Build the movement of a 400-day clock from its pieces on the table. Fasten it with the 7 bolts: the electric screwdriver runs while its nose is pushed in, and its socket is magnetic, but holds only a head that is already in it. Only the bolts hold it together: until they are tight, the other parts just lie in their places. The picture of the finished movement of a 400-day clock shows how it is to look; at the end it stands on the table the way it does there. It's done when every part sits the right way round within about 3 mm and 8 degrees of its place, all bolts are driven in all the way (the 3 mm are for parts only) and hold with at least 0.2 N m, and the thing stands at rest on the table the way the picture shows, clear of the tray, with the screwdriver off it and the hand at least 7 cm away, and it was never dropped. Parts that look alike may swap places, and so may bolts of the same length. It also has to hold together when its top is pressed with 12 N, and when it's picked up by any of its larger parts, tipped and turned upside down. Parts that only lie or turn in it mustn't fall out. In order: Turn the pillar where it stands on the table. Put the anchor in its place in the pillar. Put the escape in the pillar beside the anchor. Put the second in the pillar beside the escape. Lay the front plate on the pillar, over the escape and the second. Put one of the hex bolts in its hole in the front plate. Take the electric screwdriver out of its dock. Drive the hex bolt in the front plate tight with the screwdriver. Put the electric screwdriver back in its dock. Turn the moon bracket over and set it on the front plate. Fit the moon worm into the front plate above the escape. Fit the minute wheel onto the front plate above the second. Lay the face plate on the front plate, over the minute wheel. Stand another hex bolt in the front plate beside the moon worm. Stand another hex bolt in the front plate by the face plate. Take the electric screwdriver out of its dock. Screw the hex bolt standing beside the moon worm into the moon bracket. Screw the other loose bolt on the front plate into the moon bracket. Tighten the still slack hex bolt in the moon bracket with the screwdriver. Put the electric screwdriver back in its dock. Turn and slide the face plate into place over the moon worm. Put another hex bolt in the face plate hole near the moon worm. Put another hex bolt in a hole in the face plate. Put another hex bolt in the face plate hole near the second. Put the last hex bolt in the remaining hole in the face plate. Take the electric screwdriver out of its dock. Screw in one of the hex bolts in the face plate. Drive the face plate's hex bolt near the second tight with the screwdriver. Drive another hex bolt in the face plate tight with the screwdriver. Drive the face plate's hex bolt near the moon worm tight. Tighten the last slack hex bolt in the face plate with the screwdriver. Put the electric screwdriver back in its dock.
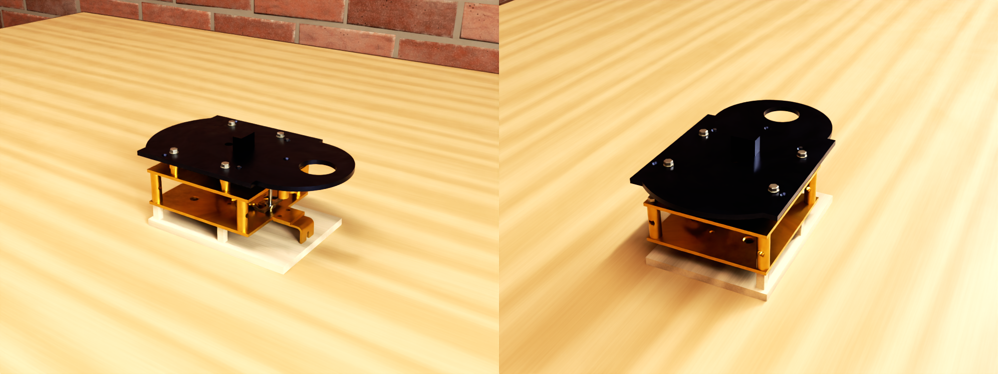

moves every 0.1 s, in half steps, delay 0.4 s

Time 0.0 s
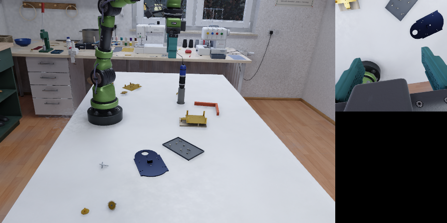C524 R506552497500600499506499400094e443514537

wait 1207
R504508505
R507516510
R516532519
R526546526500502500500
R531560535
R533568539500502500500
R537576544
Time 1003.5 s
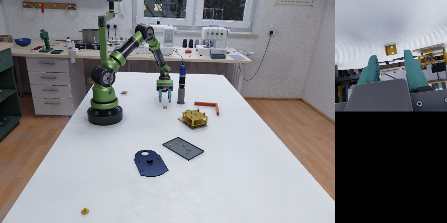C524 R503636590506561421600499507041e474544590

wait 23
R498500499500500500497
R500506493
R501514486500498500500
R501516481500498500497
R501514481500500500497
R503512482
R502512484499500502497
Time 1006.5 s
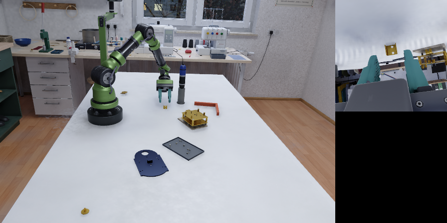C524 R503637588506561421600499507038e474544589

R500508490
R498502496500500500500
hold
R499500502500500500497
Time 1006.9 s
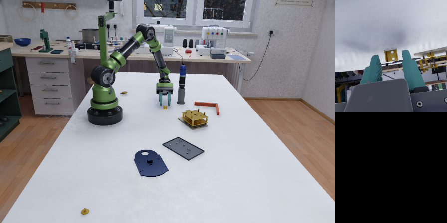C524 R504640584506561421600499507032e476545589

hold
R500500500500500500497
hold
R500500500500500500497
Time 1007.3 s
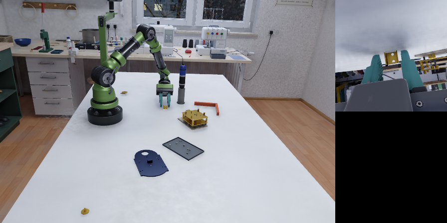C524 R503640584506561421600500507029e476545588

hold
R500500500500500500497
hold
R500500500500500500497
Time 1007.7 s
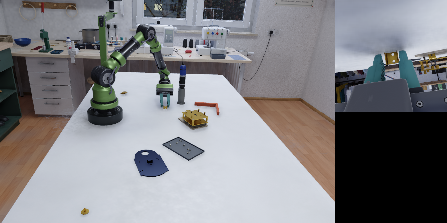C524 R503640584506561421600500507023e476545589

hold
R500500500500500500497
hold
hold
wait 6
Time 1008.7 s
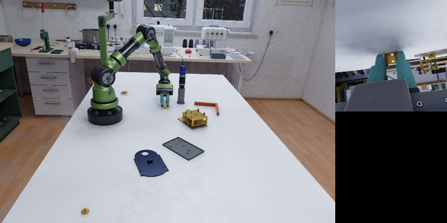C524 R503640584506561421600500507020e476545589

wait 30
R500496500
R500492500
R501482498
R500468497503502500500
R492454487511508498500
R480442470523516499500
R472438457533522499500
R472440457540526497500
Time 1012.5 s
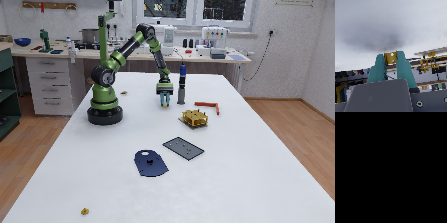C524 R503637584506561421600500507020e474542587

R479450460541528495500
R488464462543530492500
R497480466545532488500
R507494470548532485500
